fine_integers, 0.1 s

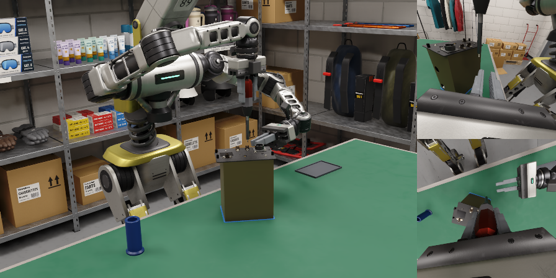R 357 105 1088, 0 0 -100, 8 100 0, 33. L 339 163 925, -9 -99 -14, -98 11 -13, 13. Base. Camera 1395 -954 1420, -72 62 -30, 66 75 -4
35705,10456,108763,1313,31388,-53,3276,33922,16300,92542,11598,-14628,11665,1337,0,0,0

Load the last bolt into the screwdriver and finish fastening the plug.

38461,8646,110163,1319,31371,-61,2286,33663,18300,93986,11388,-17846,11508,1337,0,-1,0
